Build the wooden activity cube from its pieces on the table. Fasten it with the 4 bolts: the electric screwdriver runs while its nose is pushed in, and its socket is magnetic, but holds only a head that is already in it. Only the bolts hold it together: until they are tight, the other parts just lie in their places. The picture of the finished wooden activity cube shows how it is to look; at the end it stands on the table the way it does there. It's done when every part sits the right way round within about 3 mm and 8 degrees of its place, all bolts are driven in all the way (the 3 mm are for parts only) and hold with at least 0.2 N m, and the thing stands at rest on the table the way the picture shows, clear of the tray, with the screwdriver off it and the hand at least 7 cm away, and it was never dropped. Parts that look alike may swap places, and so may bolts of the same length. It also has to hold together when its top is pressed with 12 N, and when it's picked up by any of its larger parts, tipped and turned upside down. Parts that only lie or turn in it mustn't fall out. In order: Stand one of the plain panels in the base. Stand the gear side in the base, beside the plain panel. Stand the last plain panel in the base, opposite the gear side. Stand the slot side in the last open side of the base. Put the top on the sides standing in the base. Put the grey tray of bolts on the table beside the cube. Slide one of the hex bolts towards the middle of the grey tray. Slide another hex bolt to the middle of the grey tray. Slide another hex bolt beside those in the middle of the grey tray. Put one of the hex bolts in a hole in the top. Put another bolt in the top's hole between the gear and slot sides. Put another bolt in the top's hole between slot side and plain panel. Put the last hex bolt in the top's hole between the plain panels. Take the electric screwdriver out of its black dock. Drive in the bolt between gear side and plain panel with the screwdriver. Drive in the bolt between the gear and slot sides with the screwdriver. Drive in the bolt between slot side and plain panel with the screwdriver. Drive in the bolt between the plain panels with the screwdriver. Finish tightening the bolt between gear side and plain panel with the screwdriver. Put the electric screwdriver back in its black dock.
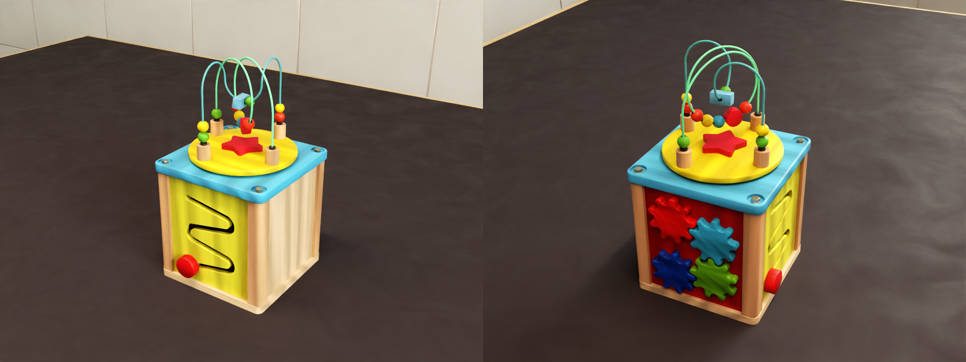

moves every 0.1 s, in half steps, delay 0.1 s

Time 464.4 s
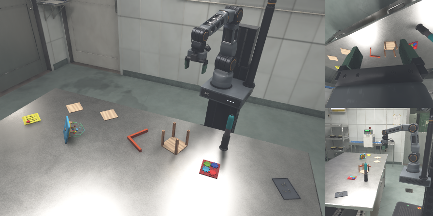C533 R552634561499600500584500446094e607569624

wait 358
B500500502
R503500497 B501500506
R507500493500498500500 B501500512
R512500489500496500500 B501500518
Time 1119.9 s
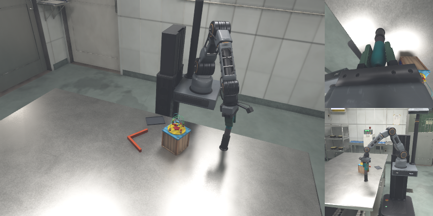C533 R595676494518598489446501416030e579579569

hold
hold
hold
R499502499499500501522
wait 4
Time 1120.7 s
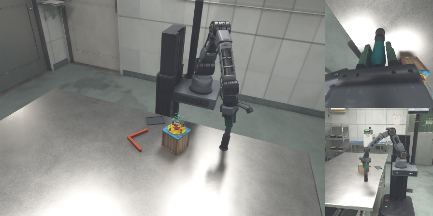C533 R595676494518598489446500416043e579579569

hold
R500496500
R500480500
R500460500
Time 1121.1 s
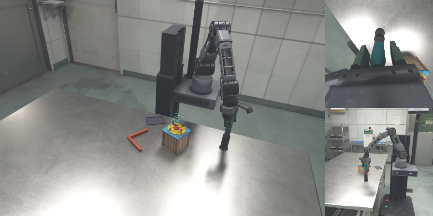C533 R595676494518598489446500416052e579579570

R500442500
R501434501
R501432501
R501438501
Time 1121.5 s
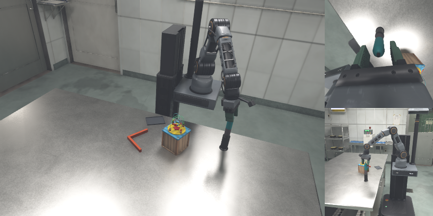C533 R595663494518598488446500416052e578576576

R500456503
R501472501
R501488501
hold
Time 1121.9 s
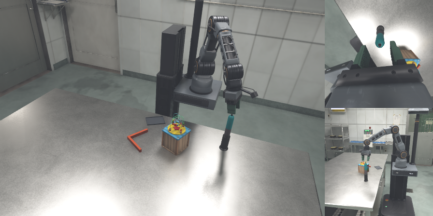C533 R595655495518598488446500416052e578574578

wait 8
R500498500
hold
hold
hold
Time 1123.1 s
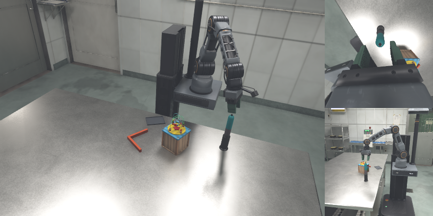C533 R595655495518598488446500416052e578574579

hold
hold
hold
hold
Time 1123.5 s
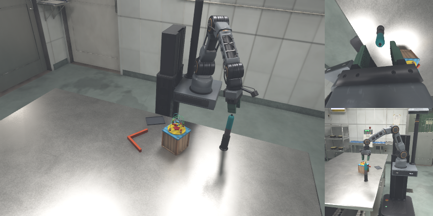C533 R595655495518598488446500416052e578574579

hold
hold
hold
hold
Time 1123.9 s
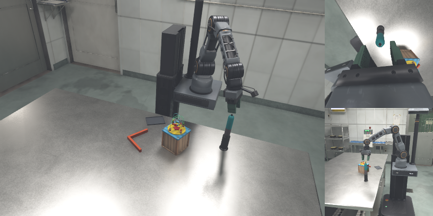C533 R595655495518598488446500416052e578574579

done
